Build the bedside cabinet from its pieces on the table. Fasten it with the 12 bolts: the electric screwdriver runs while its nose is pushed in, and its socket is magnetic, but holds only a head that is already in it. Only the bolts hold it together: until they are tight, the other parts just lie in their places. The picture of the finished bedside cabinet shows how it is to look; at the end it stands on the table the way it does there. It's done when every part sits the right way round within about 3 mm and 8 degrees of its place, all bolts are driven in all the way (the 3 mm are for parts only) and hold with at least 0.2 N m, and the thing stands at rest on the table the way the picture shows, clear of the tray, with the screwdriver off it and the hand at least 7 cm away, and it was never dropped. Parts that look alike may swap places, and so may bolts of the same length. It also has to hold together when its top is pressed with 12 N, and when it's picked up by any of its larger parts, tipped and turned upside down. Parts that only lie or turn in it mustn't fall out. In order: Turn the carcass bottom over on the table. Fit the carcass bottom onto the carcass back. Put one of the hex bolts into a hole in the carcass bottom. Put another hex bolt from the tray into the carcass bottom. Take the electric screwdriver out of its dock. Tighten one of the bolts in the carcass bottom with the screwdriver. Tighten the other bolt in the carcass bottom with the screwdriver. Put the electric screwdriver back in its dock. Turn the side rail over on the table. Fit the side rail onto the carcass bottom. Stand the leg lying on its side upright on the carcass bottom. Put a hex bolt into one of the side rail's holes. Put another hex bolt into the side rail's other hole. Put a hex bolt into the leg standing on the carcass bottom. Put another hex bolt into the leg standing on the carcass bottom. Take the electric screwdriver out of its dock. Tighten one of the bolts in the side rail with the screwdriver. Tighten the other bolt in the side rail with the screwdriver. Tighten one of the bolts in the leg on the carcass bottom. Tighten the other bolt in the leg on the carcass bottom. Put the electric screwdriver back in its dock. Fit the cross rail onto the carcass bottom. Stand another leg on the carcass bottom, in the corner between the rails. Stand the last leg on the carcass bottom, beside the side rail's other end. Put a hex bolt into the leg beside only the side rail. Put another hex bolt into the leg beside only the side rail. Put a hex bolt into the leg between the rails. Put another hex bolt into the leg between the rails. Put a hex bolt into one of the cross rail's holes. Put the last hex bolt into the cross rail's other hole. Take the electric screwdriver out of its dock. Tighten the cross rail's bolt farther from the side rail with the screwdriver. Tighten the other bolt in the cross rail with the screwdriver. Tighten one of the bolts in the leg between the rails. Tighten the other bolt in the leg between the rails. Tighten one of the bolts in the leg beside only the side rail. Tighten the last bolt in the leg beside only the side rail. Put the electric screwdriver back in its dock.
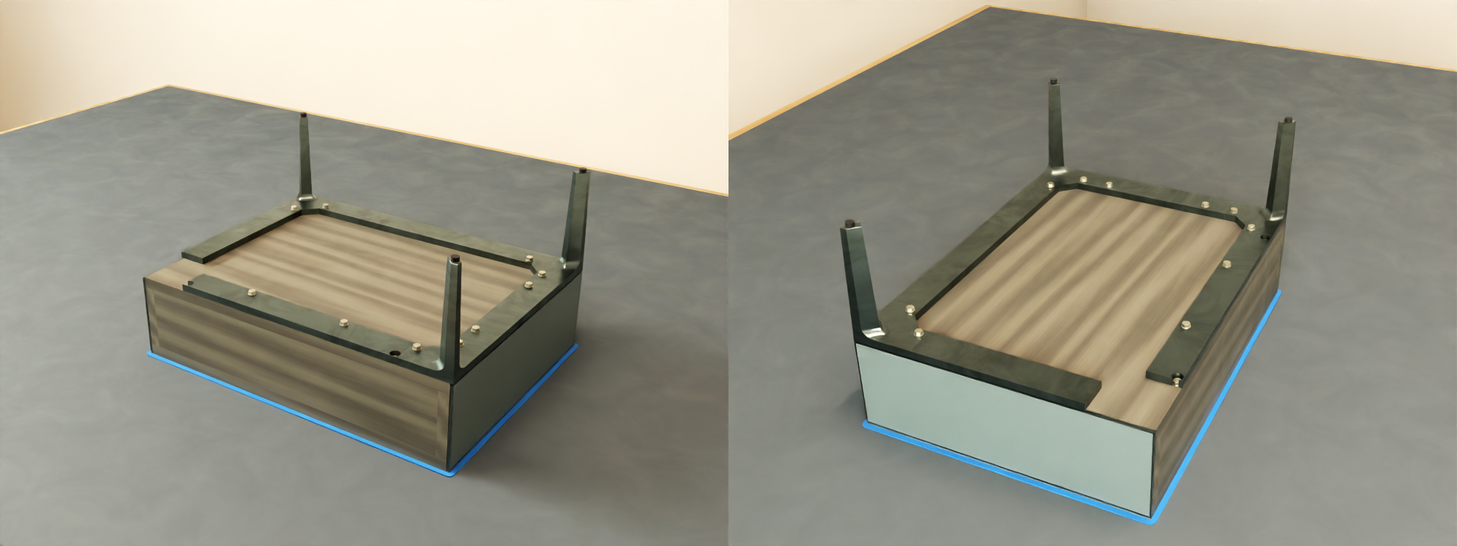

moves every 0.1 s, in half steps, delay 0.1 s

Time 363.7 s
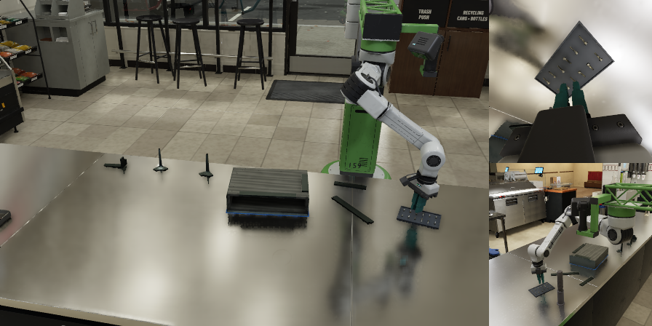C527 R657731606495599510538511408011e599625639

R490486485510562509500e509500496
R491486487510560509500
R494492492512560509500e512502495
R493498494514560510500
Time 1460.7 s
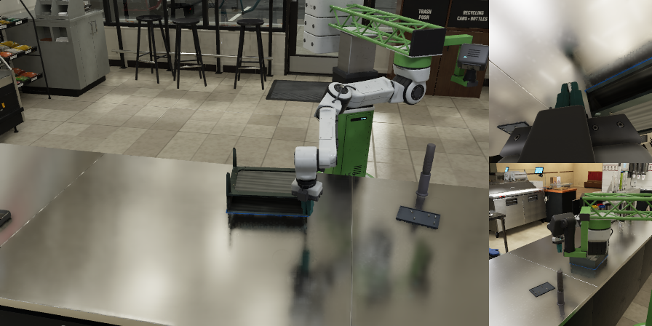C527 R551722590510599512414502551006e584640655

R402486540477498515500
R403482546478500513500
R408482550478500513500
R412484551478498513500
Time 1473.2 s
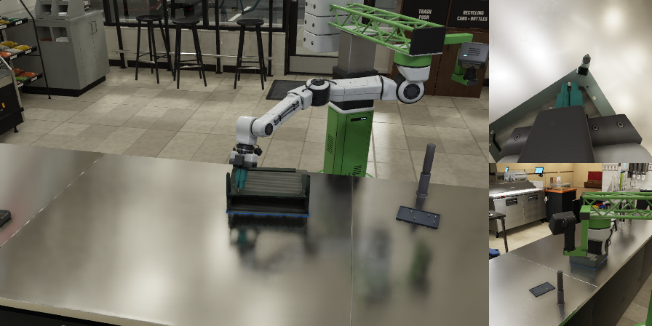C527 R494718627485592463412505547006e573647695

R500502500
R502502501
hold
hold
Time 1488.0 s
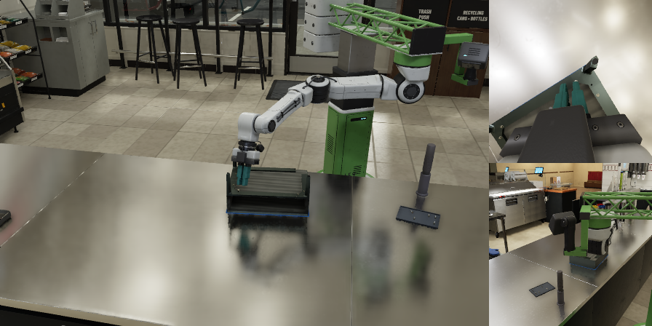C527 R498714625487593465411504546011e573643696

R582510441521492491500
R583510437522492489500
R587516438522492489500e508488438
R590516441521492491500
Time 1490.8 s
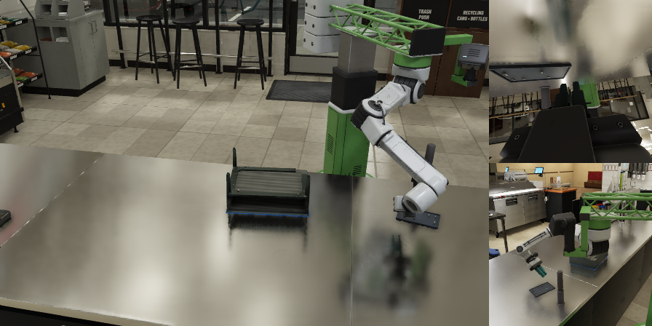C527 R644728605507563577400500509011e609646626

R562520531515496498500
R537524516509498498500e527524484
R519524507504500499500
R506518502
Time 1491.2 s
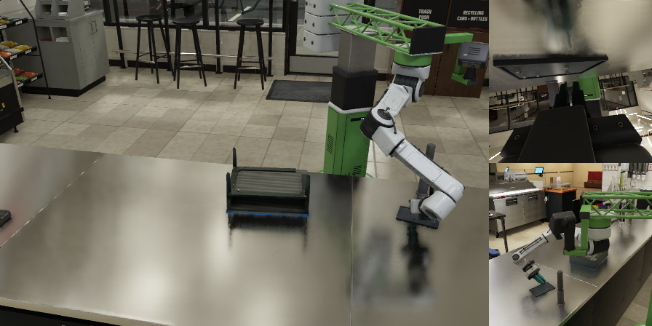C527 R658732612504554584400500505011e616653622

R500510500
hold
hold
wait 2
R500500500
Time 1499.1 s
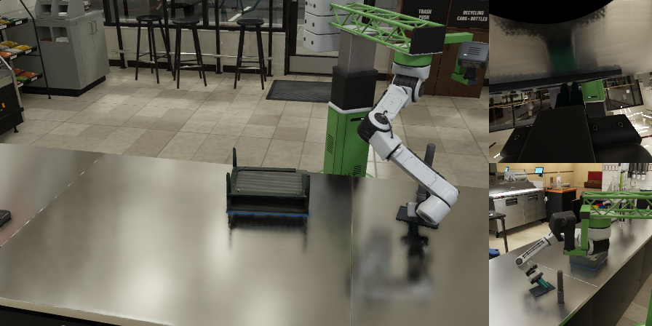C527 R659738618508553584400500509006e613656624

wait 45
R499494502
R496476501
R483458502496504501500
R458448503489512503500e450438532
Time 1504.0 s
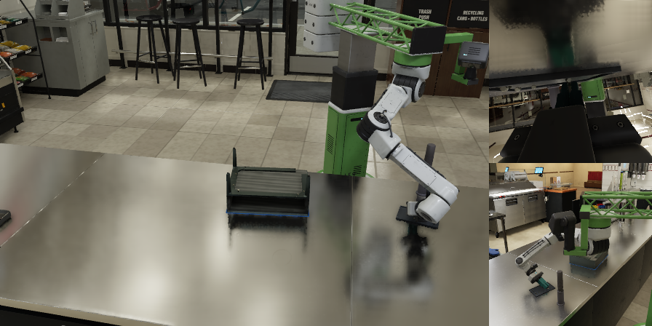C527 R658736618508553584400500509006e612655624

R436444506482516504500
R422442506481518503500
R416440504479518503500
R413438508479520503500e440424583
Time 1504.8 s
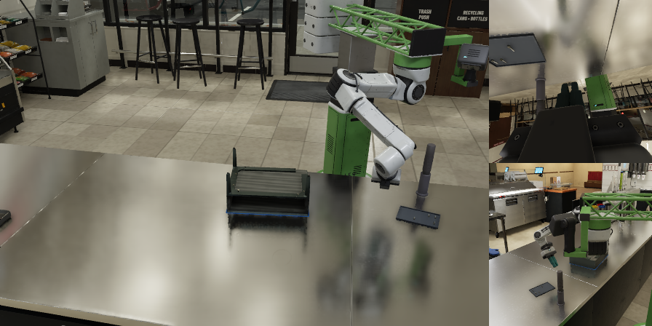C527 R627711620523575562406501534006e587624654

R406464510478520506500e470466587
R403472505479520509500e468494589
R399480506478522511500
R392488510476522512500
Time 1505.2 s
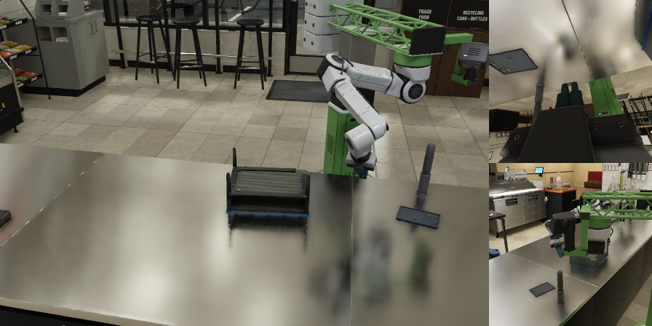C527 R606703622528585544412504548006e581617673

R387494511475522514500
R385498511477524515500e493494564
R388498509477524515500
R390496510479524517500
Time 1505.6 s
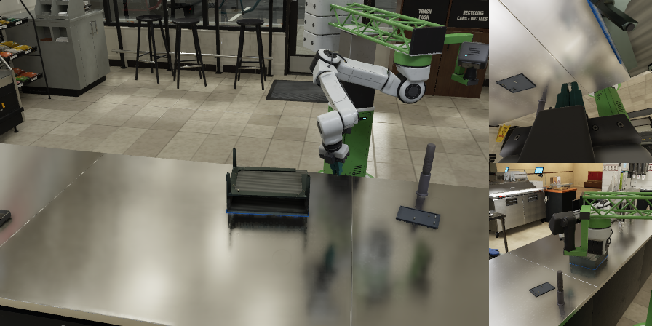C527 R582701624525594524421505562006e578616690

R392498508478524519500e498498547
R392504508478524519500
R390508510480522520500
R390510510482522520500e497514526
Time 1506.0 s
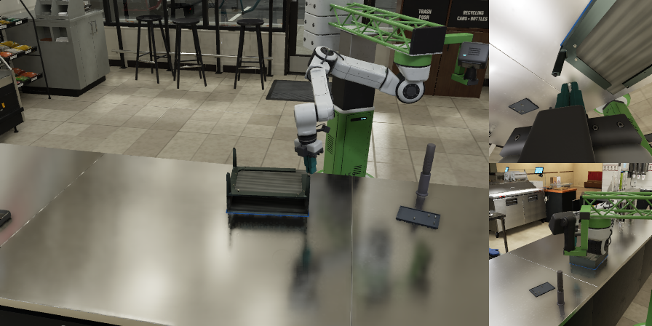C527 R558701625515599504433507574006e577617700

R390510508482524522500
R390508508484524523500
R390512508486524523500e496518507
R390518508486524523500
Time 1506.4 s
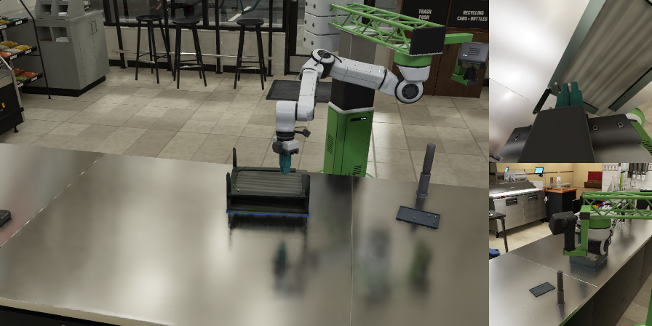C527 R534702627500600490446508583006e576621705

R390520510487524525500
R389526512487524525500e494534492
R390526508487522524500
R395526505489520524500
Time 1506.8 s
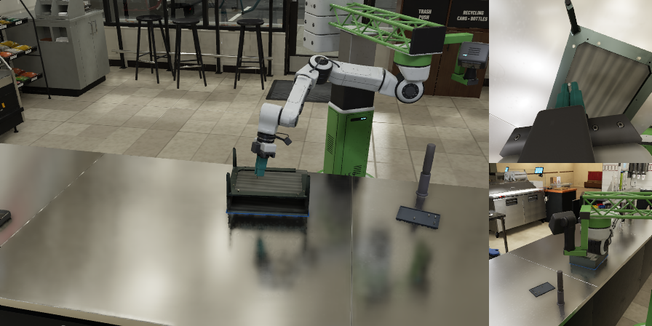C527 R509707630480596482460509591006e574627704

R415524502490518520500e495538474
R448530501494512513500
R477530500
R492526498
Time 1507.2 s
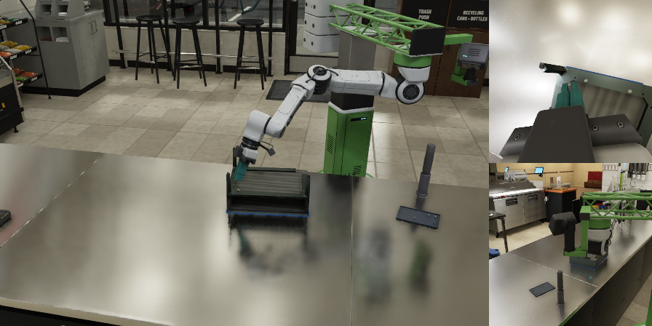C527 R491712631465591480471510595006e573636699

R499518498499500502500
hold
hold
R502500501
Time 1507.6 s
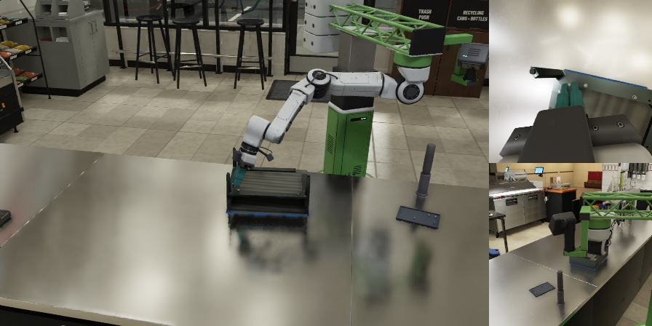C527 R490716631463591479471510595006e573639698

hold
hold
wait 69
R499502502
R498506501
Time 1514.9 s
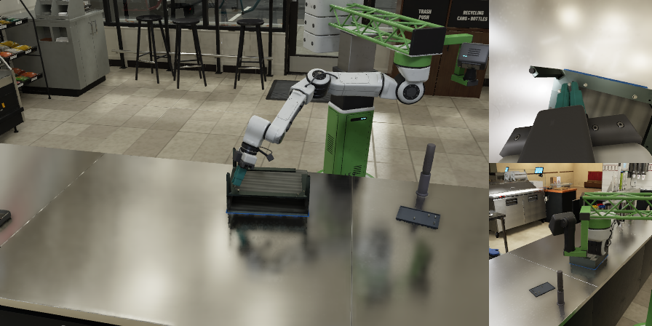C527 R490716631464591479471510595006e573639699

R497506503
hold
hold
hold
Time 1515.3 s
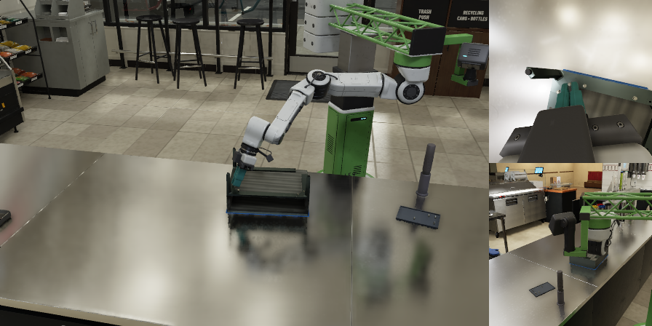C527 R490717631464591479471510595006e573640699

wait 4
R500500500
R500502500
R501504498
hold
R498502501
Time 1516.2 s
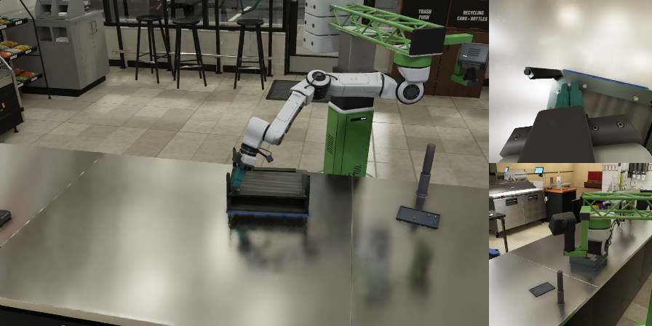C527 R490718631464591479471510595006e573640698

R497502503
R499504502
R500504500
R500504500
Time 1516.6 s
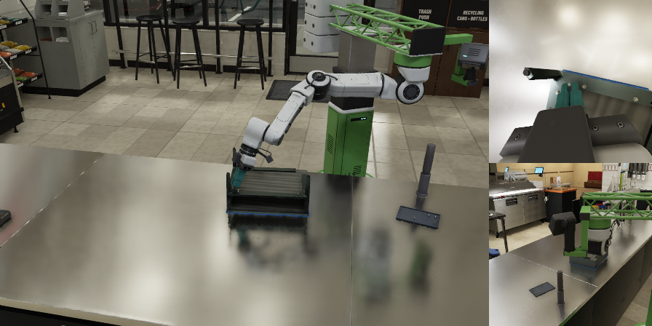C527 R490719632464591479471510595006e573640698

hold
R500500500
hold
hold
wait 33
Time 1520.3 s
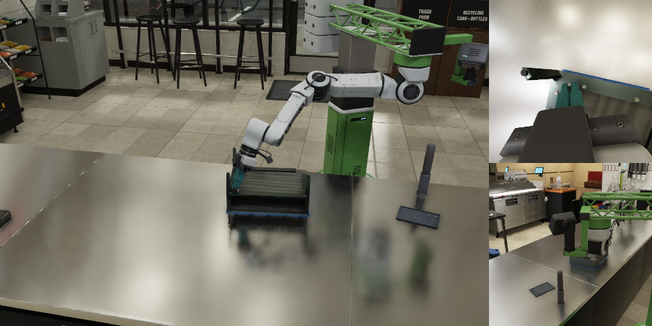C527 R490719631464591479471510595006e573641698

hold
hold
hold
hold
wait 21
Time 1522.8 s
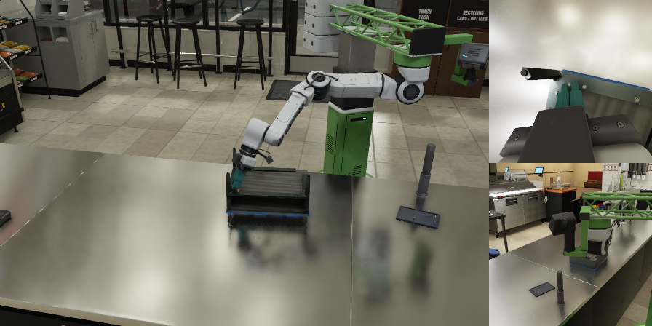C527 R490719631464591479471510595006e573641698

hold
hold
hold
hold
R500500500500500500514
R500500500500500500505
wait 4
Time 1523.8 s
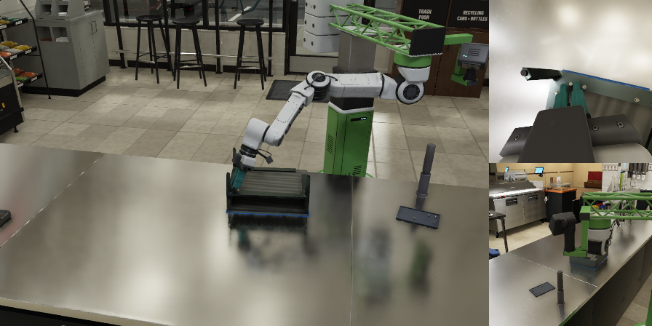C527 R490719631464591479471510595011e573641698

R501490502
R501474502
R515458500501498496500e502466509
R537454493505494491500
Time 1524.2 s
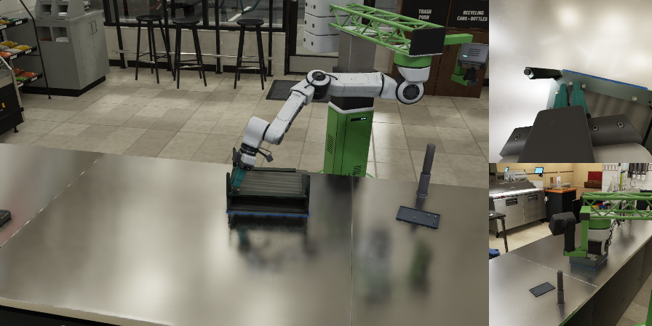C527 R490717632464591479471510595011e573639699

R561454488506492487500
R583456483509490482500e507450512
R596450482510486478500
R599448479511486476500e510448503
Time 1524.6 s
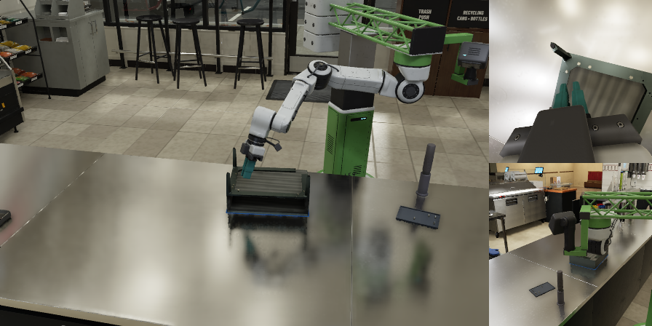C527 R502707629473595482466509594011e574629702

R598452481510486478500
R599454479510486478500
R601462479511486476500e511466489
R601464478513486476500
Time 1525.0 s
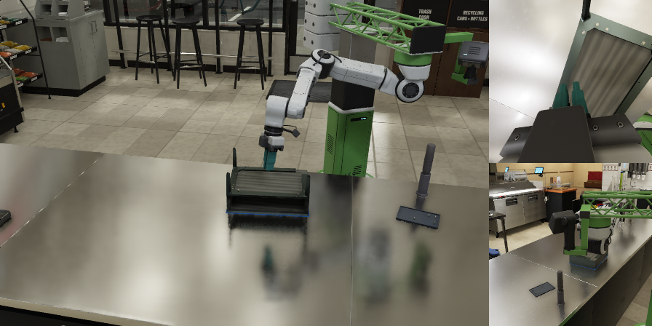C527 R523696625490599487458508590011e576619703

R602468476513486476500
R604472476513486476500
R603480478514484477500e498506477
R603488480516484477500
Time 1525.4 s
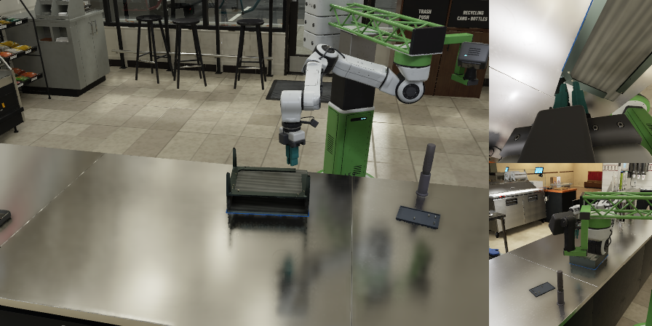C527 R545690620507600496450508586011e578614699

R606496483516484477500
R609498486516486477500
R607498485516486477500e503500457
R601500478518484480500
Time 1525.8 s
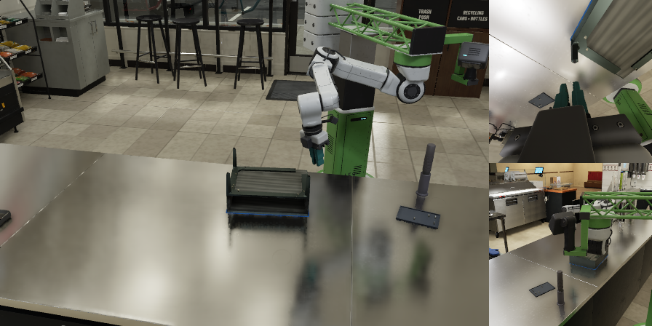C527 R568688617523597509441506581011e577615693

R600500475520484480500
R605500479520484480500e508508438
R606498483519486482500
R601498486519486482500
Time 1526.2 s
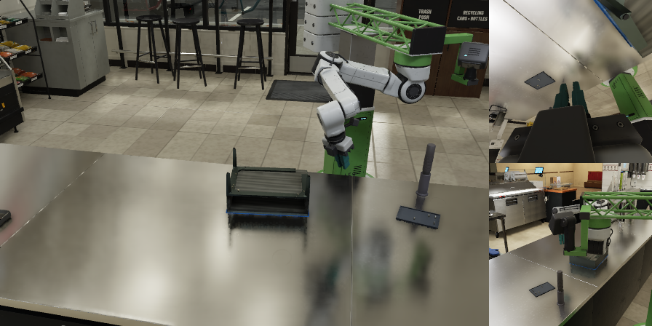C527 R591688612534590526433504574011e579616680

R593506484519486482500
R590518481517486484500e516526432
R590534483516488486500
R587548486518488488500
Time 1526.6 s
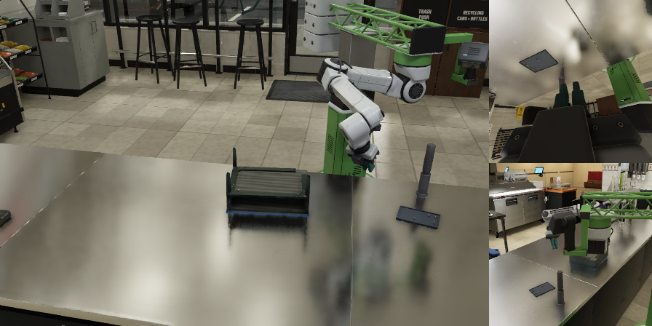C527 R612690609541581542426503567011e582621667

R582560487518490488500
R577568483515490490500e529560431
R573572484515490492500
R570570488515490492500
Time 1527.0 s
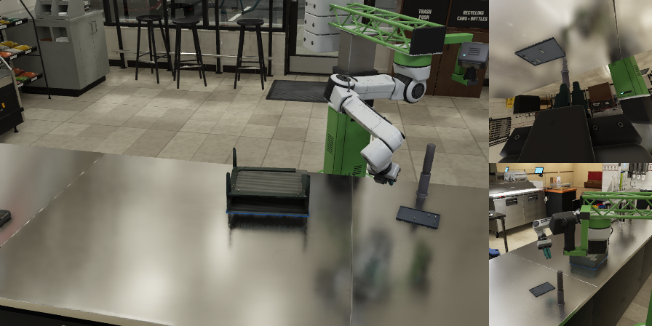C527 R630702605544571555421501561011e587632652

R567570491513490491500
R568574493515490492500e544566444
R566572493515490492500
R560566491513492491500
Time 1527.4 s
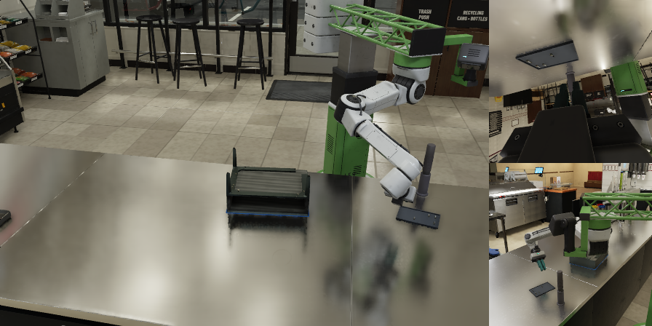C527 R645718603543561567416500554011e596647638

R546556492510494494500
R529548493505496497500e538538475
R514534495
R504522499
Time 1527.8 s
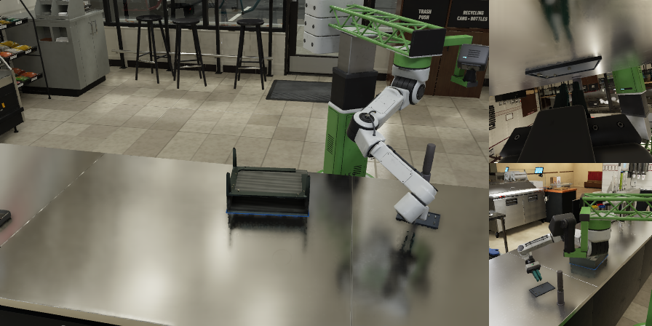C527 R655731601542553573413500550011e606660630

R502514501500500500500
R500504500
hold
hold
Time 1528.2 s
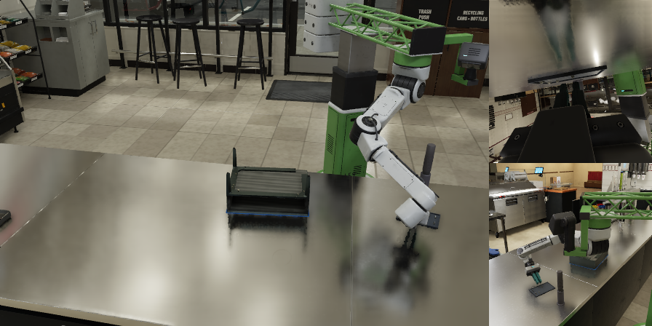C527 R656734601542553574413500550011e608662629

hold
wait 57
R499500502
R503506513500502500500
R505512526500504500500
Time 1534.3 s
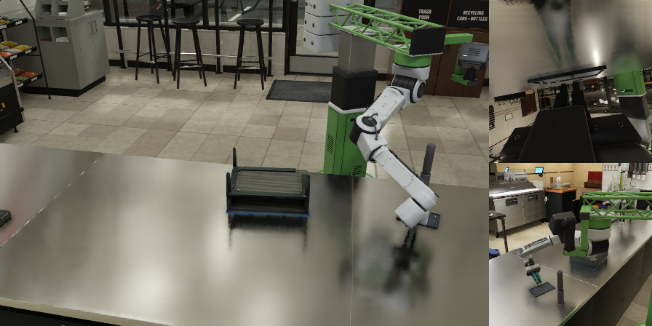C527 R656735602542553573413500550011e607662629

R505512526500504500500
R503510519500504500500
R501512511
R503512505
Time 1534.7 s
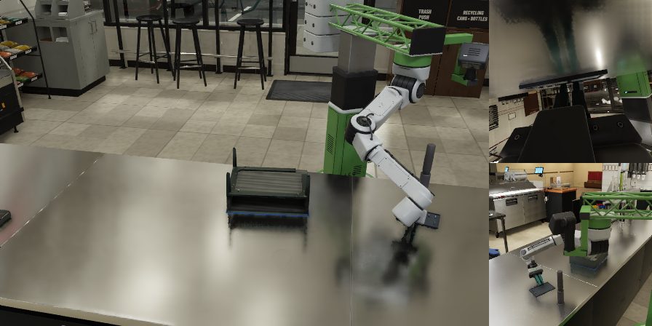C527 R657737607545553572415500553011e604663633

R502508501
hold
hold
R499504502500500500489
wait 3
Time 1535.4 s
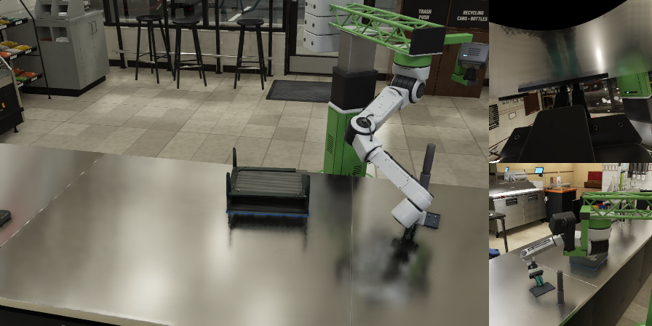C527 R657738607545552572415500553011e604664633

hold
hold
R502504501
hold
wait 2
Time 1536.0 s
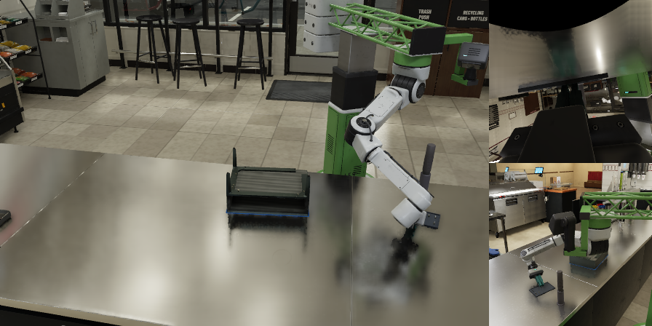C527 R657738607545552573415500553006e604664633

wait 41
R500494500498500501500
R498476501
R481460507495504503500e471460517
R451452514492512508500
R428450522489520511500
